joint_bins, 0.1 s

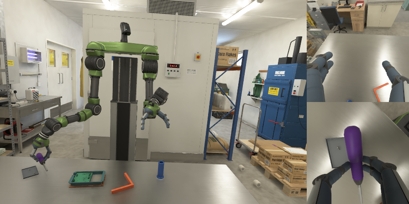R joints 29 -3 90 -18 -51 -156, 438 -455 838, -3 -3 -100, -67 74 0, 23, tips 0 -24 144, 12 16 146, -12 16 146. L joints 12 8 121 40 -86 73, 633 264 1163, 78 16 -60, 9 -99 -14, 118, tips 0 68 145, 12 -67 146, -12 -67 147. Torso joints 748. Base. Camera 1471 210 1433, -98 4 -17, 3 100 6

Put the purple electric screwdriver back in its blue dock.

128 128 128 128 128 128 16 128 128 128 128 128 128 128 128 128 128 128 128 128 128 128 238 128 128 128 128 128 128 128 128 128 128 128 128 128
